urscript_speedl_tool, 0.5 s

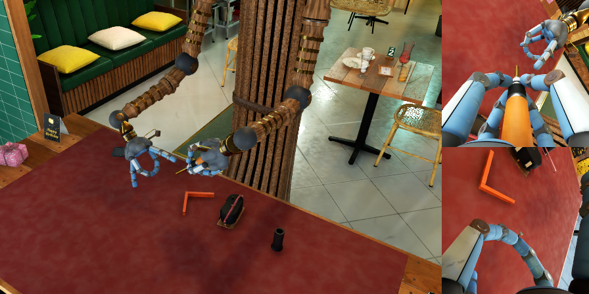R -241 1112 1327, 57 68 -46, -46 -21 -87, 0, tips 0 -8 162, 136 0 166, 0 7 162, -136 0 165. L -64 960 1207, -63 70 34, -65 -71 28, 24, tips 0 25 179, 21 1 177, -1 -19 178, -22 -3 177. Base. Camera 1267, 2 58 81, 100 -4 0

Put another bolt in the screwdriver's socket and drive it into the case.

speedl(in_tool([0.040, 0.034, 0.027, -0.06, 0.10, 0.07]), a=5) # right
rq_move(255) # right
set_thumb([0.000, 0.000, 0.000]) # right
set_index([0.000, 0.000, 0.000]) # right
set_middle([0.000, 0.000, 0.000]) # right
set_ring([0.000, 0.000, 0.000]) # right
speedl(in_tool([0.009, 0.015, 0.038, -0.05, -0.03, -0.17]), a=5) # left
rq_move(242) # left
set_thumb([0.000, 0.000, 0.000]) # left
set_index([0.000, 0.000, 0.000]) # left
set_middle([0.000, 0.000, 0.000]) # left
set_ring([0.000, 0.000, 0.000]) # left
set_base([0.000, 0.000, 0.000])
